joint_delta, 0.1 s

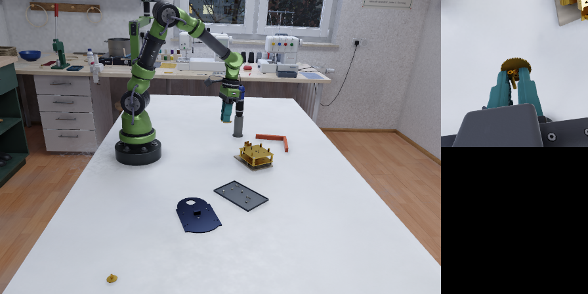R joints 6 16 27 113 -31 72 -7, 328 94 126, -10 -9 -99, 25 -97 6, 13. Camera 222 -1189 571, 7 91 -41, 100 -5 4

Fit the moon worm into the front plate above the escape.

R524520463468528515562497
